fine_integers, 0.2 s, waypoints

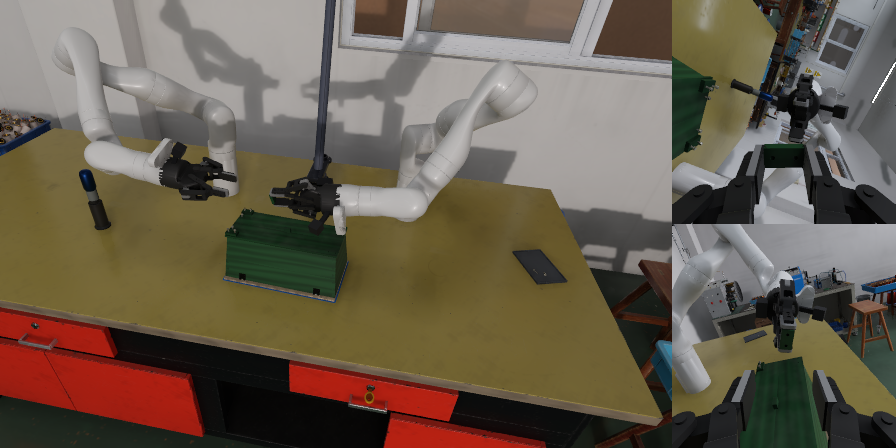R 481 -137 289, 2 100 -8, 97 -4 -24, 46. L 486 11 277, 0 -99 -10, 35 -10 93, 31. Camera 1310 263 809, -81 -11 -58, -17 98 5
48051,-13746,28929,-13960,-10674,-10084,4646,48644,1071,27699,16547,3048,-2699,3070

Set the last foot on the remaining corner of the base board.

47325,-17634,29194,-13831,-13927,-11638,5388,49009,4807,25824,19431,2217,-1954,0
